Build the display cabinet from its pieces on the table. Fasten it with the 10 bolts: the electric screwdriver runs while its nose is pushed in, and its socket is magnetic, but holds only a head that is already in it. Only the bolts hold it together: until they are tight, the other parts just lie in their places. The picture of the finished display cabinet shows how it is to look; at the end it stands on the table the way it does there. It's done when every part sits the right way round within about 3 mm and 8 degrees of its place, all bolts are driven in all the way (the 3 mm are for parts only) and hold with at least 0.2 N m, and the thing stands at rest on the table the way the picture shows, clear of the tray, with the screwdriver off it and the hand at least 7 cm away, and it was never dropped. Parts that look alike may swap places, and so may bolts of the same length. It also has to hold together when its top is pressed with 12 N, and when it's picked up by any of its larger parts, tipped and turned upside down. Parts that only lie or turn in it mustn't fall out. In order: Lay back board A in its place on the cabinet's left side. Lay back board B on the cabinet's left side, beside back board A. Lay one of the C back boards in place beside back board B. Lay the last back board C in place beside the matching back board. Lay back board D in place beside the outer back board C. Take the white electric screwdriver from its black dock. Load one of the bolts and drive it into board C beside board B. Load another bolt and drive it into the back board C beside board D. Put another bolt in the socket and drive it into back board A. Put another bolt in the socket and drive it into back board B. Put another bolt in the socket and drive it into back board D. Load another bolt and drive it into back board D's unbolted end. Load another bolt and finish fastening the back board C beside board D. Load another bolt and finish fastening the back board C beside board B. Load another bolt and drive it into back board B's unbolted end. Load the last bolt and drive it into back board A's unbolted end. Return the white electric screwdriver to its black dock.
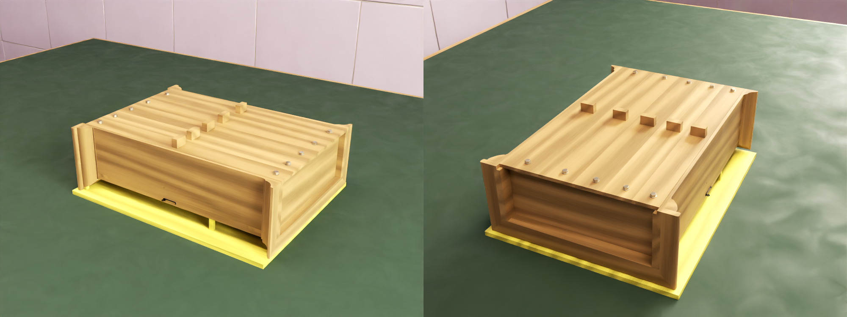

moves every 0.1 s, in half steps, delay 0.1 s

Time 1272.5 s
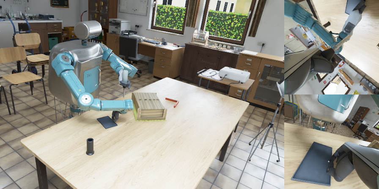C524 R465707588467594496472494596000t517539606i519552608m507544566e424653548 L496636593591529469539473588000t536437603i520465572m506465570e487641689

R498496518507522511500
R501494517506522513500 L500498500502504501500
R501492515506522513500 L499498497
R503490516506522513500 L499496497499504502500
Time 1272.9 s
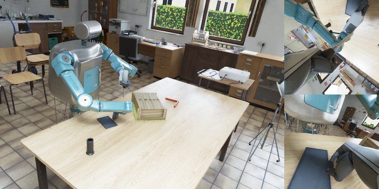C524 R465705592458591507490488599000t517539606i519552608m507544566e423654548 L496636593590529467541472587000t536437603i520465572m506465570e488640690

R501490515506522513500 L499498497499506502500
R501490517506520513500
R501490515506520513500 L498500499499504502500
R501490515508520515500 L497498497499506502500
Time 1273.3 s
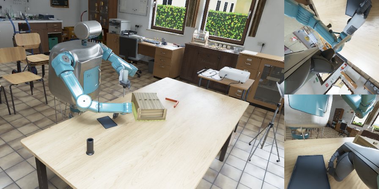C524 R465703596452586518507483598000t517539606i519552608m507544566e422656549 L496636592589529464544473586000t536437603i520465572m506465570e488640691

R502490513508520515500 L499498497502506501500i501490485
R504488514508520515500 L500498500502506501500
R504486514508518515500 L498500499499506502500
R506486515508518515500 L498498499499506502500
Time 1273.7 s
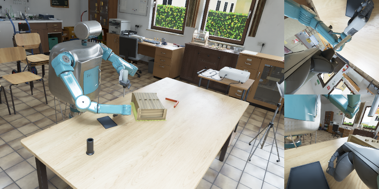C524 R465700599446578530523479595000t517539606i519552608m507544566e420657550 L495636592587528460547473584000t536437603i519465572m505465570e488639692

R506486513509518518500 L499498497502506501500t498497498
R506484513509518518500 L499498497502506501500t498496498
R505486510509516518500 L499500497499506502500t497496498
R505486510509516518500 L499498497499504502500i502490485
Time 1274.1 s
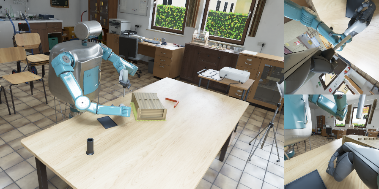C524 R466696602441568543538477590000t517539606i519552608m507544566e420659551 L495636591585528456551473582000t535437603i519465572m505465570e489639694

R508486509509516518500 L499498497501504503500t497495497
R508484509510516516500 L499496497502506501500
R510482508509516518500 L498496499500506500500
R511482506511514518500e499498497 L498498499499506502500t497495497
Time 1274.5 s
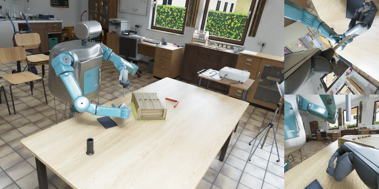C524 R468692605438557554552477582000t517539606i519552608m507544566e419660551 L495635591584528453554473580000t535436602i519465572m505465570e489638694

R510482503511514518500
R508480502511514518500 L501498498502504501500t497494497i503491484
R508480502511514518500 L499498497502506501500t499497499
R508480501511512518500 Lt499498499
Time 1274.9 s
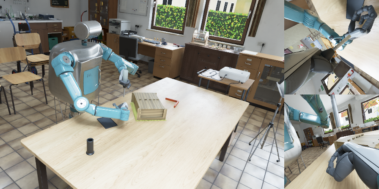C524 R470688606438543565563478575000t517539606i519552608m507544566e418660551 L495635590582529450557473578000t535436603i520465572m505465570e489637695

R511480497512512521500 L500498500499504502500t499498499m500492486
R511480497512512521500 L498498499
R511480497513510519500 L498498499502504501500
R511478499513510519500
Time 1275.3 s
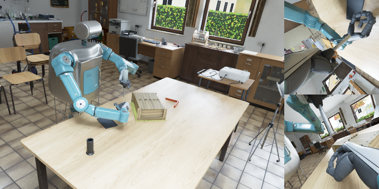C524 R472683606438527574572482567000t517539606i519552608m507544566e418661552 L494635590580528448559473576000t536437603i520465572m505465570e490637696

R511480497512510521500 L500500500499502502500
R513482494512510521500 L500500500499502502500
R513482492515510520500
R513482492515508520500 L498498499502502501500
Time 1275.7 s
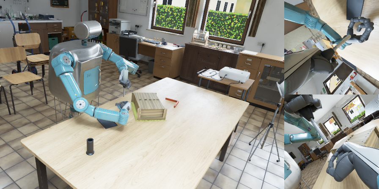C524 R475678605441511580579487560000t517539606i519552608m507544566e417662552 L494635590580528446560474575000t536437603i520465572m505465570e490637697

R514482490515508520500 Lm501492485
R514482490515508520500
R512482489515506520500
R513480487515506520500
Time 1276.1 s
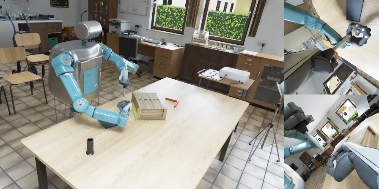C524 R478673603445493583584493554000t517539606i519552608m507544566e417662553 L494635590579528446561473575000t536437603i520465572m506465570e490636697

R511482487513506519500
R508488490511504516500
R505492491508502509500 Li502490485
R503496497503502503500
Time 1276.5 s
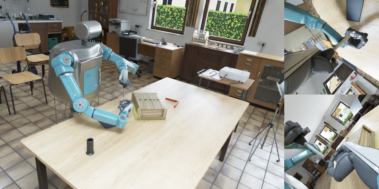C524 R480669600449480584586498551000t517539606i519552608m507544566e417662554 L494635590579528446561473575000t536437603i520465572m506465570e490636697

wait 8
Li501490484
hold
hold
hold
Lm500492485
Lt498496498
hold
Li502490484
Lt497495497
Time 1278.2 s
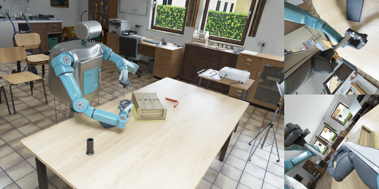C524 R480669600450480584586498551000t517539606i519552608m507544566e417662554 L494635590579528446561473575000t535436602i519465572m505465570e490636697

hold
Lm501492485
Lt497495497
Lt498496498i503491484
hold
Lt499498499
hold
Lt499498499
hold
hold
hold
hold
hold
hold
hold
Li502490485
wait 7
Li501490485
hold
hold
L498502499499504502500
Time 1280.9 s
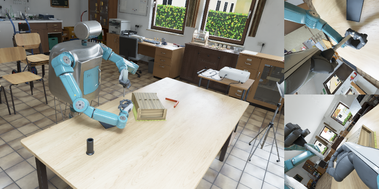C524 R480669600450480584586498551000t517539606i519552608m507544566e417662554 L494635590579528446561473575000t536437603i519465572m506465570e490636697

L495512496499512502500t498497499
L494520494502518501500
L495520496502514501500t497496498
L498512499
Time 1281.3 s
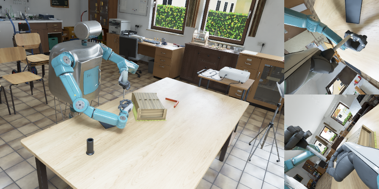C524 R480669600450480584586498551000t517539606i519552608m507544566e417662554 L493639588574528439567473569000t536437603i519465572m505465570e490636700

L500508500501500503500t497495497
L502504501501496503500i502490485
Lt497495497
L500500500500496500500t497494497
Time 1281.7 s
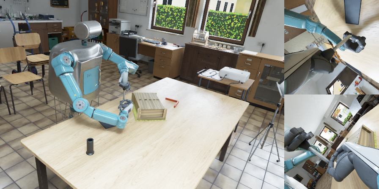C524 R480669600450480584586498551000t517539606i519552608m507544566e417662554 L493640588574529440567474570000t535436602i519465572m505465570e489637700

L501502503500496500500
Li503491484
L501502503502496501500
Lt499497498
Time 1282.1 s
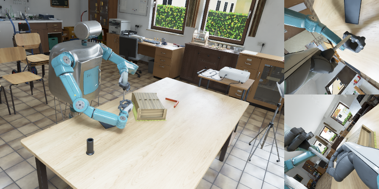C524 R480669600450480584586498551000t517539606i519552608m507544566e417662554 L494640589576529442565474571000t535436603i519465572m505465570e489638699

L500504500500496500500t499498499
L499502502
L497496501t499498499
L498490499
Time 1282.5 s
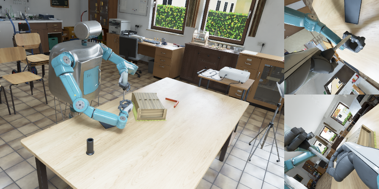C524 R480669600450479584586498551000t517539606i519552608m507544566e417662554 L494640589577529443564473572000t536437603i520465572m505465570e489639699

L498482499
L500476500
L499478502
L497484501
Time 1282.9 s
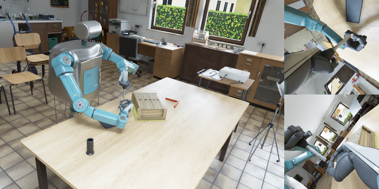C524 R480669600450480584586498551000t517539606i519552608m507544566e417662554 L493636589577529443564473572000t536437603i520465572m506465570e490637698

hold
L500496500
hold
hold
hold
hold
hold
Li502490485
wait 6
Lm500492485
Li501490485
hold
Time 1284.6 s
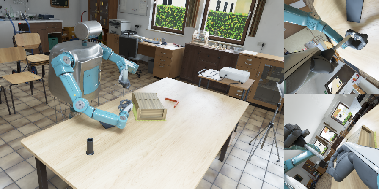C524 R480669600450480584586498551000t517539606i519552608m507544566e417662554 L493635589577528443564473572000t536437603i519465572m505465570e490636698

hold
hold
Lt498497498
Lt498496498
Lt497496498
Lt497495498
Li502490485
hold
Lt498495497
Li503491484
Lt497494496
Lt498496497
Lt499498499m501492484
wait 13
L500502500
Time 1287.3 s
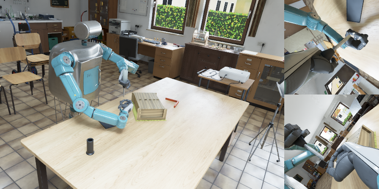C524 R480669600450480584586498551000t517539606i519552608m507544566e417662554 L493635589577528443564473572000t536437603i520465572m505465570e490636698

L500510500502498501500
L502518501i502490485
L500518500
L500514500
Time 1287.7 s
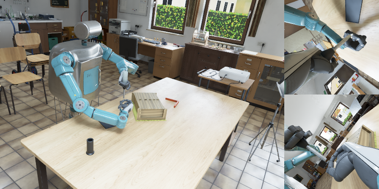C524 R480669600450480584586498551000t517539606i519552608m507544566e417662554 L494639589578529444563473573000t536437603i520465572m505465570e489638698

L500508500499498502500m501492485
hold
L501500503501496503500
L501500503
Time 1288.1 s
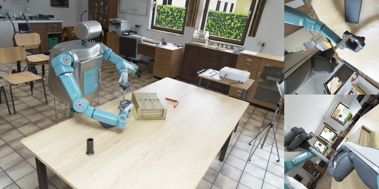C524 R480669600450480584586498551000t517539606i519552608m507544566e417662554 L494640589578529445562474574000t536437603i520465572m506465570e488639698

L500502500500496500500
L500502500500496500500
L501502503
L501500503500498500500
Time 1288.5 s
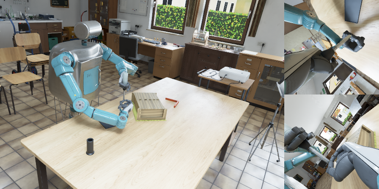C524 R480669600450480584586498551000t517539606i519552608m507544566e417662554 L494640589580529447560474575000t536437603i520465572m506465570e488640698

L501502503500496500500
Ri501497498
L500496500
L498490499
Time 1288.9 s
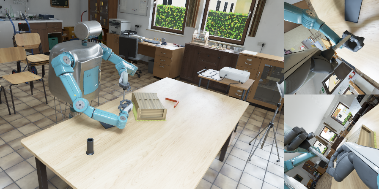C524 R480669600450479584586498551000t517539606i520552608m507544566e417662554 L495640590580529448559474576000t536437603i520465572m506465570e488640697

L497482501
L499478502
L500478500
L500484500i501490485m500492485
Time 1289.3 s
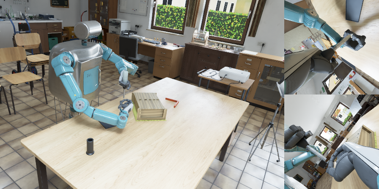C524 R480669600450480584586498551000t517539606i520552608m507544566e417662554 L494636590581528448559473577000t536437603i520465572m506465570e489638696

hold
L500496500
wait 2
Lt498496498
Rt501502500
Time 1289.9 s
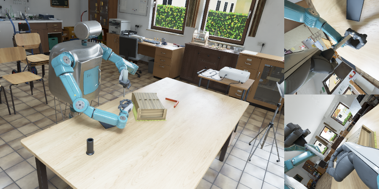C524 R480669600450480584586498551000t517539606i520552608m507544566e417662554 L494635590581528448559473577000t536437603i519465572m505465570e489638696

Li502490485
Lt497495498
Lt497495497
hold
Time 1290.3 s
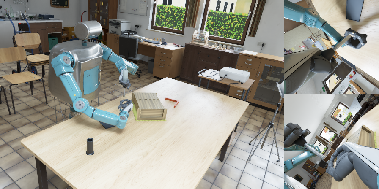C524 R480669600450480584586498551000t518539606i520552608m507544566e417662554 L494635590581528448559473577000t535436603i519465572m505465570e489638696

Lt497494497i503491484
hold
Lt498496498
Lt499498499
Rt500503499
hold
Lm501492484
hold
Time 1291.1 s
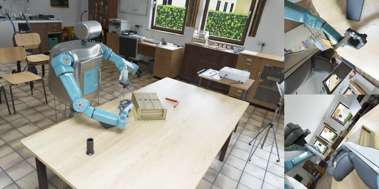C524 R480669600450480584586498551000t518539606i520552608m507544566e417662554 L494635590581528448559473577000t536437603i520465572m506465570e489638696

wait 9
Li502490485
hold
Ri500497499
hold
hold
